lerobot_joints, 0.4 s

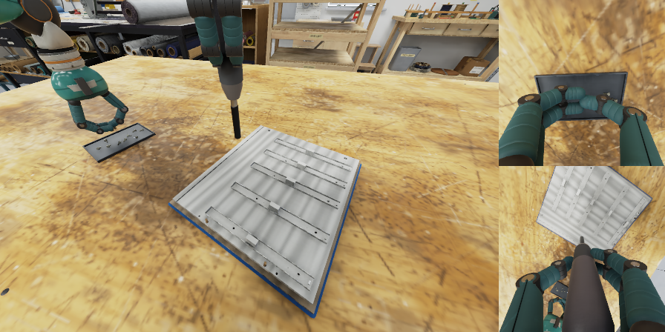R joints 113 21 -84 87 -81 80 75, 406 107 238, 9 1 -100, -97 -24 -9, 21, tips 0 -19 143, 12 20 146, -12 19 146. L joints 53 75 -61 77 -92 69 -14, 463 477 30, 0 -2 -100, 89 -45 1, 0, tips 0 6 129, 12 -4 130, -12 -4 130. Torso joints 479. Base. Head 15 45. Camera 187 21 276, 68 18 -71, 26 -97 0
{"right_j1.pos": 113.0, "right_j2.pos": 21.0, "right_j3.pos": -83.8, "right_j4.pos": 87.2, "right_j5.pos": -80.9, "right_j6.pos": 80.1, "right_j7.pos": 74.7, "right_grip.pos": 17, "right_thumb_x.pos": 0.0, "right_thumb_y.pos": -18.6, "right_thumb_z.pos": 143.4, "right_index_x.pos": 11.5, "right_index_y.pos": 19.9, "right_index_z.pos": 145.6, "right_middle_x.pos": -11.5, "right_middle_y.pos": 19.1, "right_middle_z.pos": 145.8, "left_j1.pos": 53.1, "left_j2.pos": 74.7, "left_j3.pos": -61.2, "left_j4.pos": 77.1, "left_j5.pos": -92.0, "left_j6.pos": 69.3, "left_j7.pos": -13.8, "left_grip.pos": 0, "left_thumb_x.pos": 0.0, "left_thumb_y.pos": 5.5, "left_thumb_z.pos": 128.6, "left_index_x.pos": 11.5, "left_index_y.pos": -3.8, "left_index_z.pos": 129.6, "left_middle_x.pos": -11.5, "left_middle_y.pos": -4.2, "left_middle_z.pos": 129.9, "t1.pos": 479.5, "forward.pos": 0.0, "left.pos": 0.0, "turn_left.pos": 0.0, "pan.pos": 15.1, "tilt.pos": 45.0}

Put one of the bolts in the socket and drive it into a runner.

{"right_j1.pos": 115.2, "right_j2.pos": 28.2, "right_j3.pos": -78.8, "right_j4.pos": 87.7, "right_j5.pos": -72.7, "right_j6.pos": 86.8, "right_j7.pos": 69.3, "right_grip.pos": 5, "right_thumb_x.pos": 0.0, "right_thumb_y.pos": 4.2, "right_thumb_z.pos": 132.5, "right_index_x.pos": 11.5, "right_index_y.pos": -1.0, "right_index_z.pos": 137.4, "right_middle_x.pos": -11.5, "right_middle_y.pos": 1.4, "right_middle_z.pos": 138.8, "left_j1.pos": 49.2, "left_j2.pos": 78.1, "left_j3.pos": -56.9, "left_j4.pos": 85.2, "left_j5.pos": -85.3, "left_j6.pos": 63.8, "left_j7.pos": -12.3, "left_grip.pos": 0, "left_thumb_x.pos": 0.0, "left_thumb_y.pos": 4.1, "left_thumb_z.pos": 127.6, "left_index_x.pos": 11.5, "left_index_y.pos": -3.1, "left_index_z.pos": 128.9, "left_middle_x.pos": -11.5, "left_middle_y.pos": -2.2, "left_middle_z.pos": 128.8, "t1.pos": 479.6, "forward.pos": 0.0, "left.pos": 0.1, "turn_left.pos": 0.0, "pan.pos": 14.9, "tilt.pos": 45.0}
